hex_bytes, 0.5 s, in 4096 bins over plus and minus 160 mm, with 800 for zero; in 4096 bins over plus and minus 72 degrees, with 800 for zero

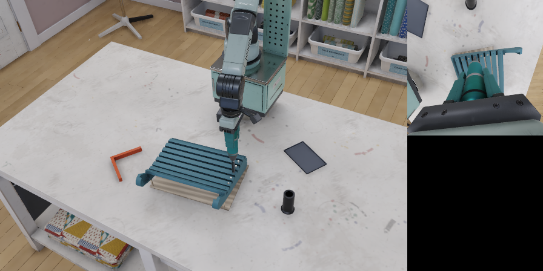R 22 1010 1022, 0 100 0, -39 0 -92, 37. Camera 1272, -5 69 72, 100 7 0

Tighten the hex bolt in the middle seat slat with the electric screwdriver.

7FF801816800800800B4C
